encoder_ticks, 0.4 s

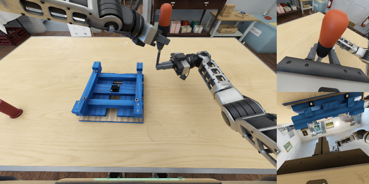R joints 44 20 -23 53 -64 95 92, 514 -94 132, -17 98 -6, -99 -17 0, 2. L joints 114 23 -116 100 -103 13 36, 516 -89 260, 42 -77 -48, -87 -49 1, 36. Torso joints 346. Base. Head 0 52. Camera 115 0 452, 61 0 -79, 0 -100 0
2553,2271,1792,2656,1319,3125,3098,2,3344,2307,730,3184,878,2191,2461,36,346,0,0,2048,2049,2640

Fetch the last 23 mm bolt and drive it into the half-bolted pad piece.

2553,2272,1792,2657,1320,3124,3098,0,3337,2303,734,3182,863,2197,2472,26,346,0,0,2048,2049,2640
